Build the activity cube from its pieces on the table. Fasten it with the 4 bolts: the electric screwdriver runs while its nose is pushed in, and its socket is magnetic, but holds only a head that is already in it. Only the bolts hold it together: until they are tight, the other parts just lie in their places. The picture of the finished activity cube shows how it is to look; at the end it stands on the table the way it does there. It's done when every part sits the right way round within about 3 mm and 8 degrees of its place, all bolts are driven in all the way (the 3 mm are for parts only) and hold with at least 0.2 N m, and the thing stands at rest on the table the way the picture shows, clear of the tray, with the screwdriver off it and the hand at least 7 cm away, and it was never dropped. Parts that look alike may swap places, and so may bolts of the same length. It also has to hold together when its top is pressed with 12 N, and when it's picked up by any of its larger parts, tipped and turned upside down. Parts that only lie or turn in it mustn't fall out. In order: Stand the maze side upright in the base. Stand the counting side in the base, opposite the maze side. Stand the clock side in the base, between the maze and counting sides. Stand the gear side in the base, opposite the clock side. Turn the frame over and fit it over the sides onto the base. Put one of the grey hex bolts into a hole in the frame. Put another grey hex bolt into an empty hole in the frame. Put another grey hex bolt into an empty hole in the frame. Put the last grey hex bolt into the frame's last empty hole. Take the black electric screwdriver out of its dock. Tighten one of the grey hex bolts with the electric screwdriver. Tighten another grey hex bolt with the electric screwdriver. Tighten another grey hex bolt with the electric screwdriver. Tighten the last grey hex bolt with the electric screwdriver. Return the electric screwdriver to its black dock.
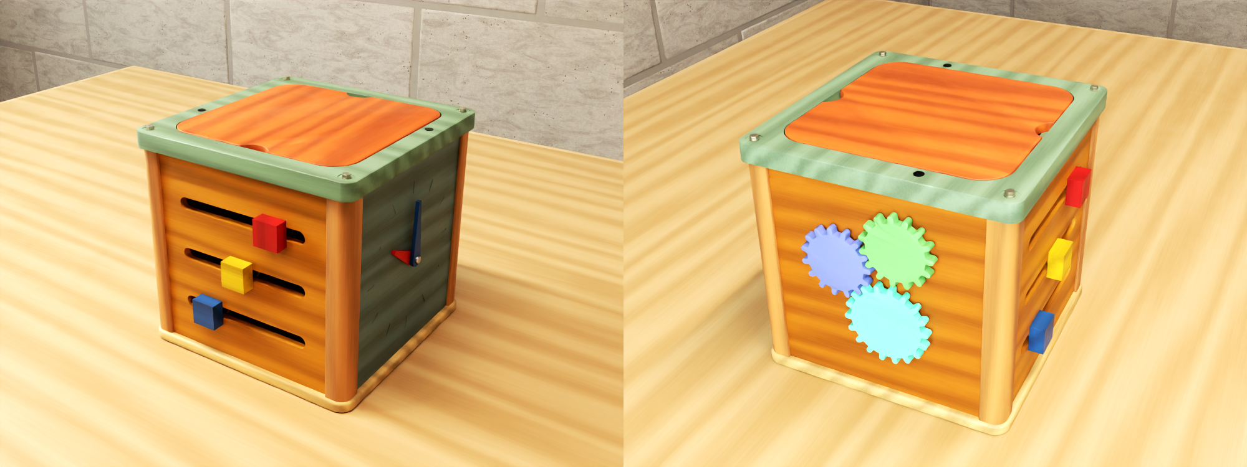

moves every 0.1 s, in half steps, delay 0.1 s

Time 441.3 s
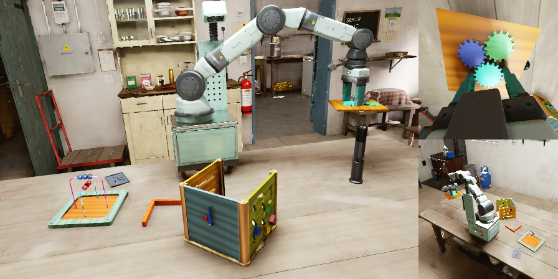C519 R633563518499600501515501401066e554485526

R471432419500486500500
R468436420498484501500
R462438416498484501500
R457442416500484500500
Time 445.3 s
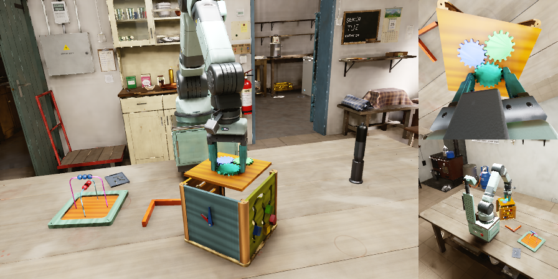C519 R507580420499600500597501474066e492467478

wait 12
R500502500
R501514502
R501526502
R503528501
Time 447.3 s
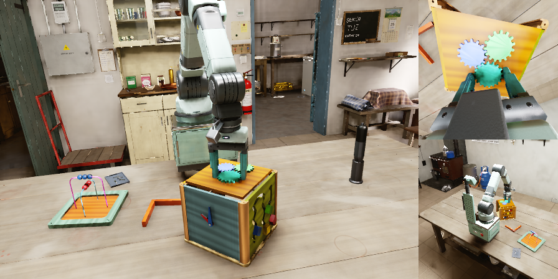C519 R507586420499600500597501474066e492469476

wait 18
R500500500499498498514
R500500500499498498512
R500500500500500500500
hold
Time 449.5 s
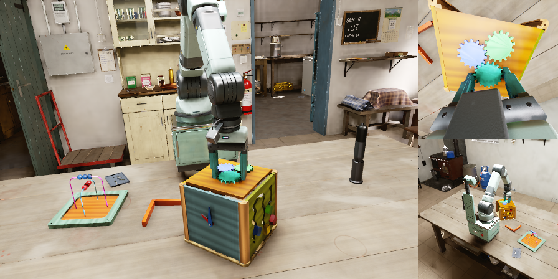C519 R507586420500600499597500475070e492469476

hold
hold
R500492500
R498474501497496503500
R500454504491490510460
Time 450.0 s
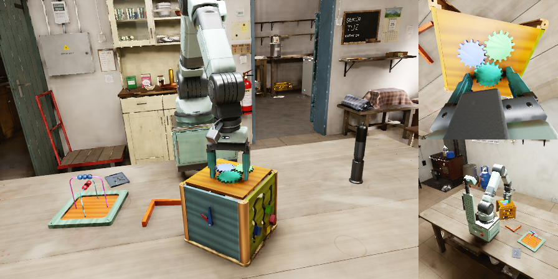C519 R508586420499600500597501475078e492469476

R505438511485480521460e534462562
R510434520480472530460
R516440528476468536460
R518454534475466538470
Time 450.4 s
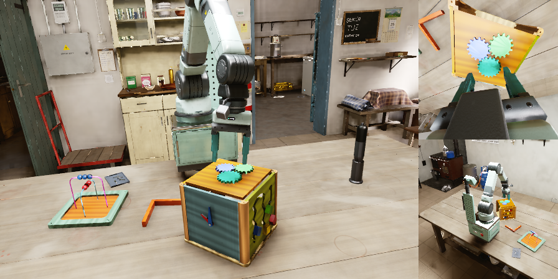C519 R508574422487598489598512487060e497462487

R519464536475466540500
R520470537477466544500
R520478539478468546500
R521486541478470546500
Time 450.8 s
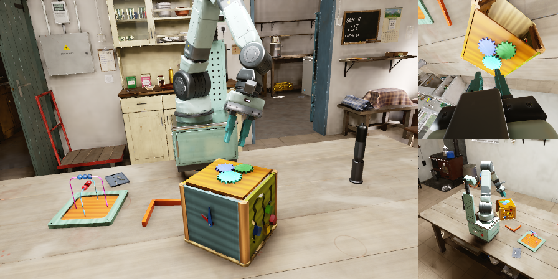C519 R512565429465587466592539506030e506457502

R522492543478470548500
R519500542480472547500
R515508543480474547500
R513518542479476550500
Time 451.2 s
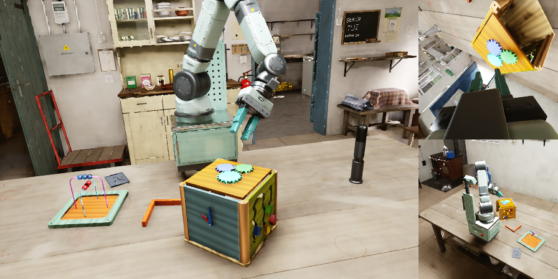C519 R516563438450566444571568516030e517458509

R513526542480476551500
R512532540482480551500e613576519
R508538536481484549500
R505548533482486546500
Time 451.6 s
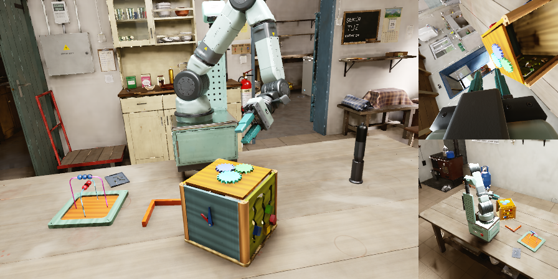C519 R519568447442537427540591514030e537470513

R502556527483488544500
R499556518486492536500
R497556510488494529500
R494548500491496521500
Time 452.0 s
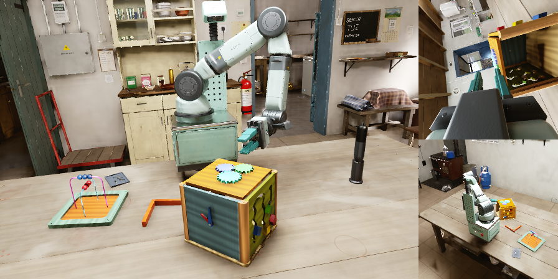C519 R520578452442509419510599504030e558493516

R490536491495498513500
R488522487497500508500
R494512491
hold
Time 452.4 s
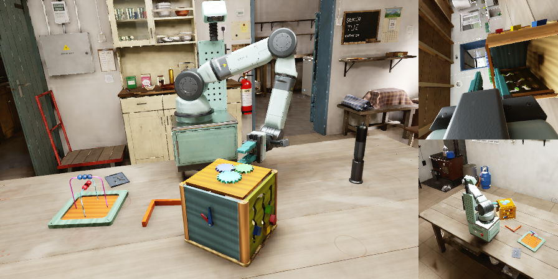C519 R518586451443498418498600499030e565508515

hold
hold
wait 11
R497500497
R488502487
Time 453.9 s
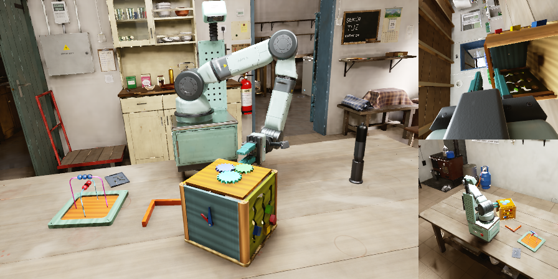C519 R518587451443498418498600499030e565509515

R481504480
R476504473502498499500
R476502473
R479502474
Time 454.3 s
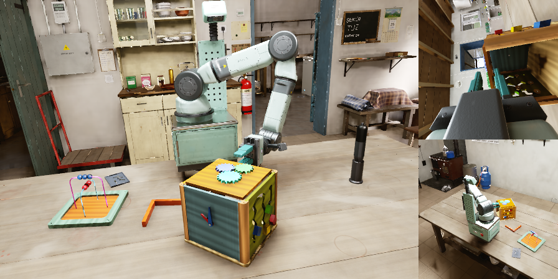C519 R515587447443499418498600499030e565510512

R484502481499500498500
R492502490
hold
hold
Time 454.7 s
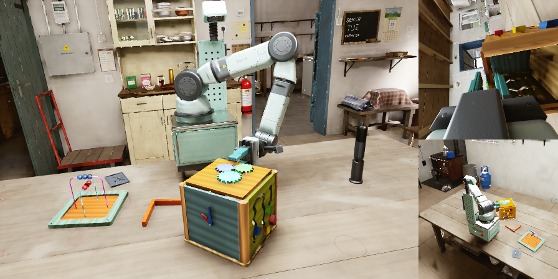C519 R511588443444499417499600499030e564511509

R502500499500500500470
hold
R500500500
hold
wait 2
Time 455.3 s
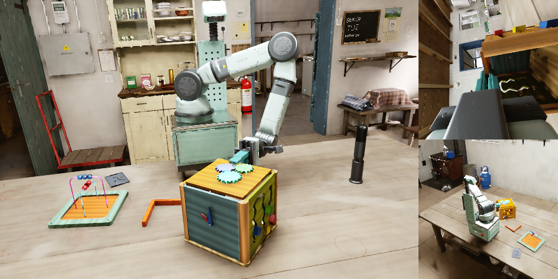C519 R512588443444499417499600499007e564511509

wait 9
R500498500
R500482500507500495500
R503462501513502490500
R506442500524504484500
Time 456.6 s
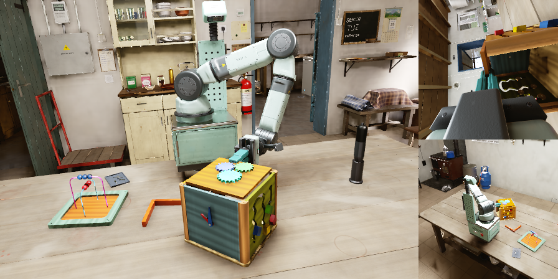C519 R512586443444503417501600503007e563508509

R508430499528506480500
R510422494533510476500
R515422490534516473500
R517426482534522471500
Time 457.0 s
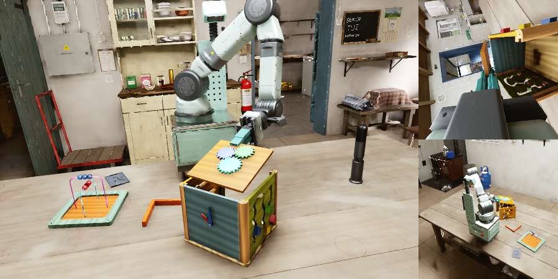C519 R513571442441530425517595525007e546479509

R517430478534524471500
R515436474531528470500
R517442472528530469500
R516448470526534468500
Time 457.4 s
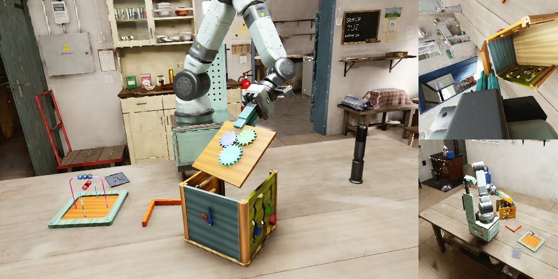C519 R517558438439559448543581540007e522461509

R514452471523538467500
R509460475519540466500
R505466476517544467500
R502472478512548467500
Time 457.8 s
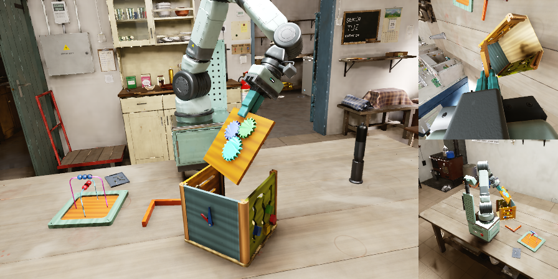C519 R519549433445580476571560536007e512458505

R501474480511552468500
R497478486506556467500
R495482493502558469500e484502483
R495486498499562472500
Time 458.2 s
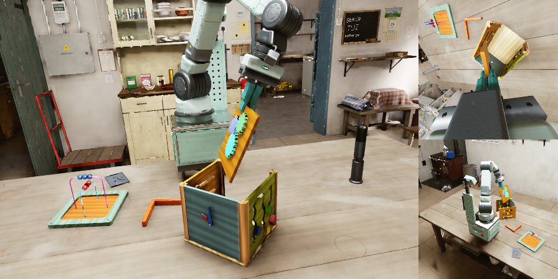C519 R519544430462592500592538507007e508459498

R495488504496566474500
R496492510493572477500
R500494515492572480500
R503498518491574484500
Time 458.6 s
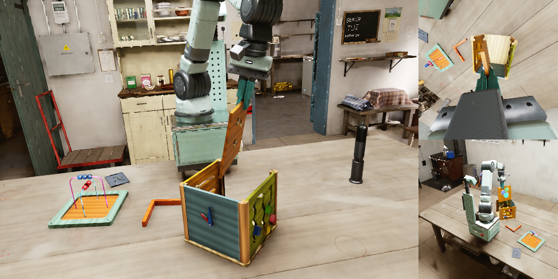C519 R518542431483598511590520460007e504458498

R508498520490576487500
R513500521493580492500
R514502518494582496500
R516504513497582499500
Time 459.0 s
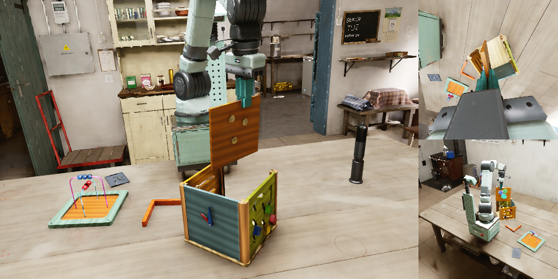C519 R520542435497599510555510417007e500455503

R519504510500584500500e513500510
R515508500507584501500
R509510494513582501500
R497514486521578498500
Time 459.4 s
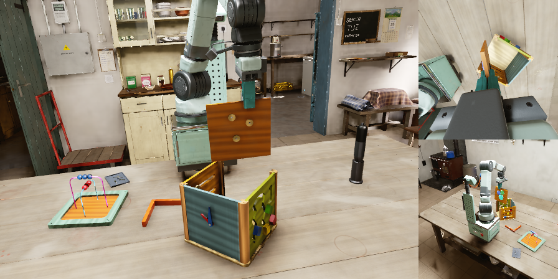C519 R523544436503599512498512401007e502455504

R488518481526570494500
R477524475530560490500
R471526475531544485500
R473526476526528485500
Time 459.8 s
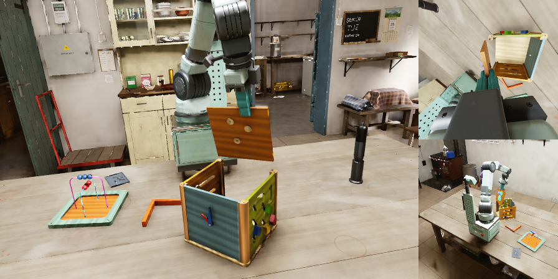C519 R520548432517595527455532417007e505460494

R482520482519512488500
R490512491512504493500
R497502497
hold
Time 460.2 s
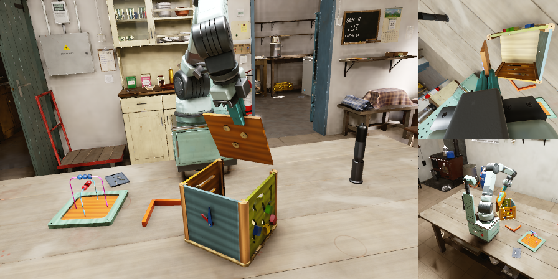C519 R517551429527589536450545426007e503465484

hold
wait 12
R499502498
R498504496
R500506494
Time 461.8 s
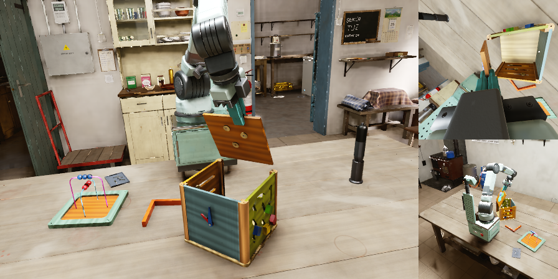C519 R517551429527589536450545426007e503466483

R500506496499500498500
R501508497
R499506498e508504499
R499506498
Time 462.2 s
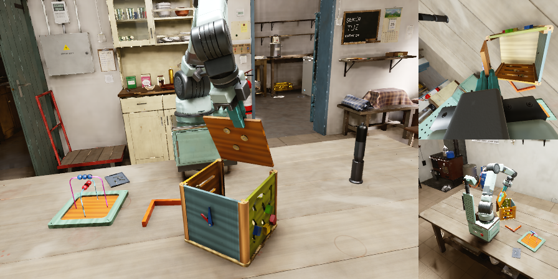C519 R517553428527589535451545425007e503466482

R500504500
R500504500
hold
R500504500
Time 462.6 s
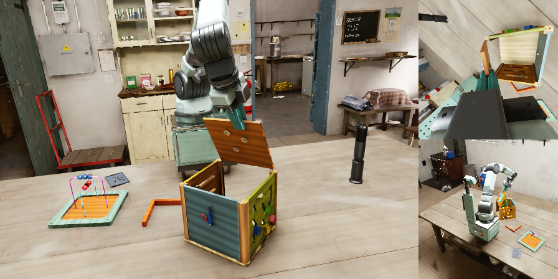C519 R517554428527589535451545425007e504467482

hold
R500500500
R500498500
hold
hold
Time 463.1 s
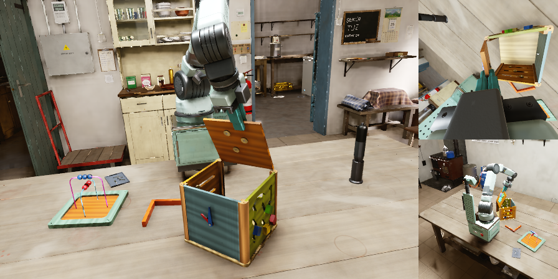C519 R517554428527589535451545425007e504467482

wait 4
R498500501
R496500502
R498500501501500502500
R502502499503500503500
R504504498503500503500
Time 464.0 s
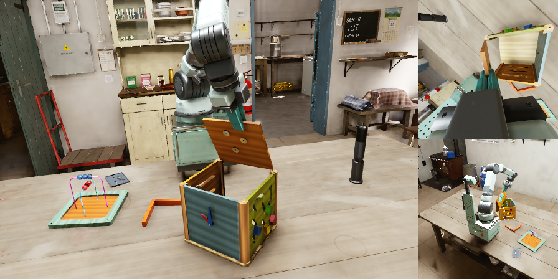C519 R517554428527590536450544425007e504467482

R504502498502500504500
R505498502496500506500
R507494506492500507500
R509492511487500510500
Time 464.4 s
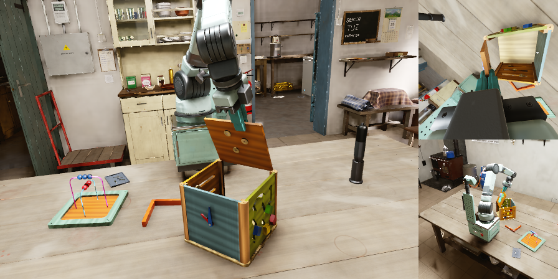C519 R518555428524591535449542425007e506468482

R512490514485500510500
R513490516485500510500
R512492514485500510500
R510494515485500510500
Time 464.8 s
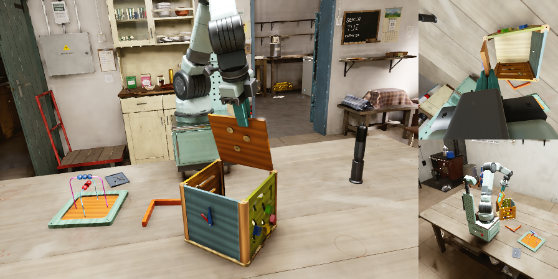C519 R520553432517595525446530422007e507463490

R510494515487498510500
R510494515487500510500
R512494514487502510500
R513496516485500510500
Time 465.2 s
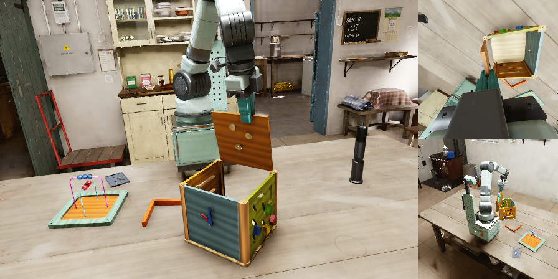C519 R523552435511598516444519419007e507459498

R514496518485498510500
R511498517486498512500
R510500515487500510500
R510504513489500509500
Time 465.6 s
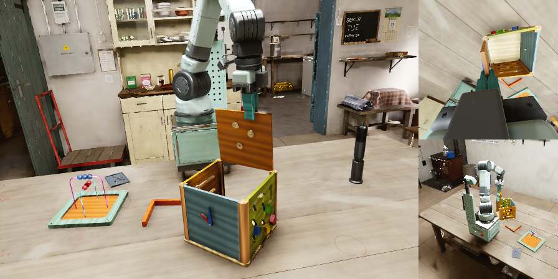C519 R525552438503600506443506418007e507456505

R506504510491500506500
hold
R500500500
hold
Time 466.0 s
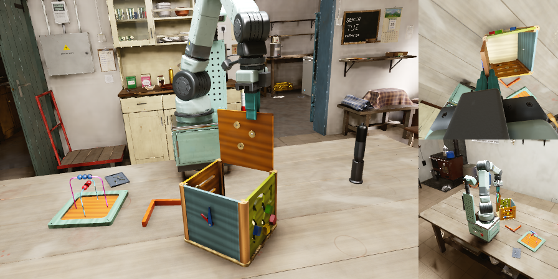C519 R526552440501600501443501418007e506454509

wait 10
R500500500
R500512500
R501528502
R502542504
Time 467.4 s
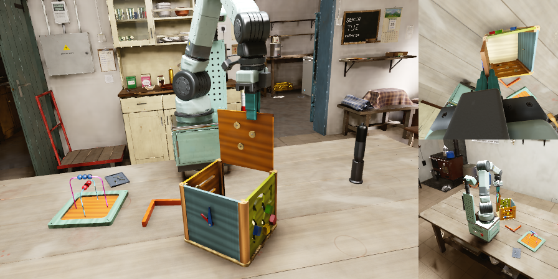C519 R526553440500600501443501418007e507455509

R502552504
R502562504
R501572502e534522473
R500574500
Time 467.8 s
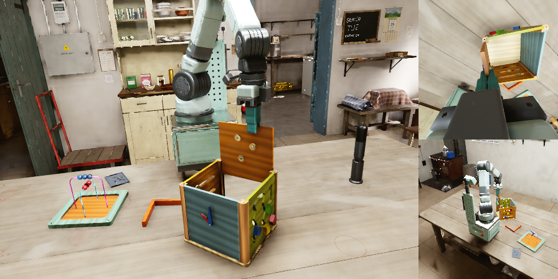C519 R527564441500600501443501418007e511457505

R500574500
R500574500
R500576500
R498566501
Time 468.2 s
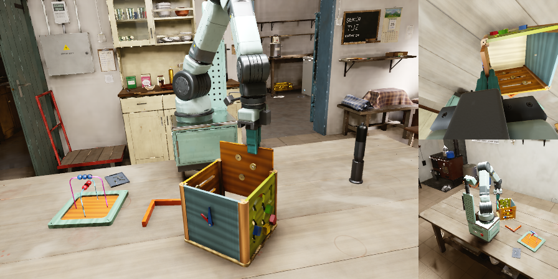C519 R527580441500600501443501418007e517463498

R498554501
R498542501
R500528500
R500514500
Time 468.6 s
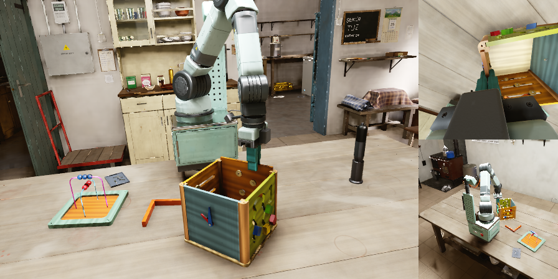C519 R527592441500600501443501418007e520468491

hold
hold
hold
hold
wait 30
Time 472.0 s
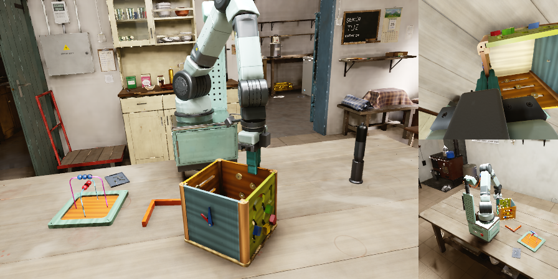C519 R527594441500600501443501418007e521469489

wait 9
R500500500500500500518
hold
hold
hold
hold
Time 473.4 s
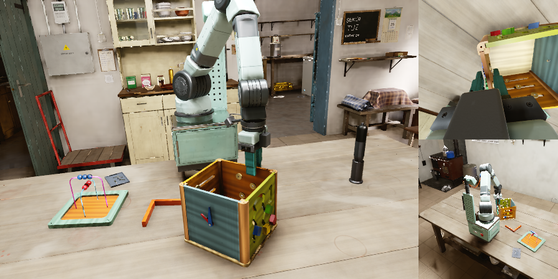C519 R527594441500600501443501418025e521469489

R500490500
R500474500500502500500
R493462494500510500500
R482456488500520500518
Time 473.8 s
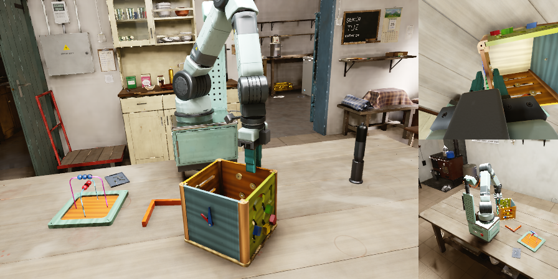C519 R526590441500600501442501418025e520468491

R456460477500534500500
R428468467500548500500e484492498
R409478462500556500500
R400486461500558500500
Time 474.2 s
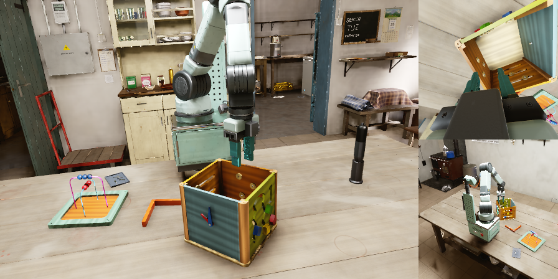C519 R516583436500600501422501437043e517465493

R395494465500554500500
R394500472501550502500
R391502477501550502500
R389504482500550500500
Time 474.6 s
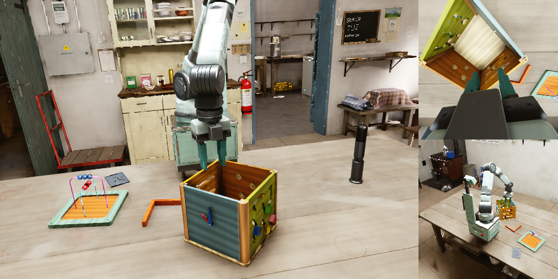C519 R494582429500600501404501471043e511466487

R388506489500548500500e469514465
R386506497500548500500
R389504504500546500500
R389502508500546500500
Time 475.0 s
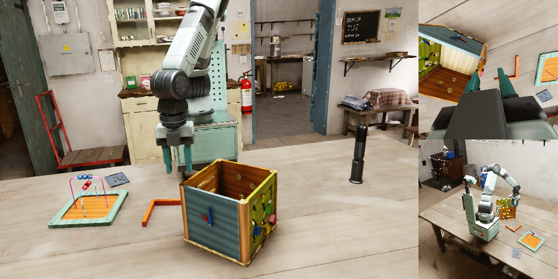C519 R471583427501600501400501506043e504469479

R389504513500548500500
R393506518500546500500e462516470
R389508525501546502500
R392508531501544502500
